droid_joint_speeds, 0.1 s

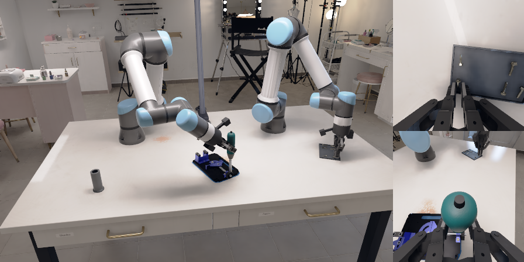R joints 17 25 98 112 42 -103, 525 45 160, -33 68 -66, 90 43 -1, 35. L joints -47 7 136 146 85 23, 442 604 34, 9 -4 -99, -94 33 -10, 9. Camera 1625 -210 785, -89 9 -44, 12 99 -3

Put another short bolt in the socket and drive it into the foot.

[0.00, 0.00, 0.00, 0.00, 0.00, 0.00, 0.71, -0.01, 0.06, 0.05, 0.13, -0.02, -0.01, 0.89]
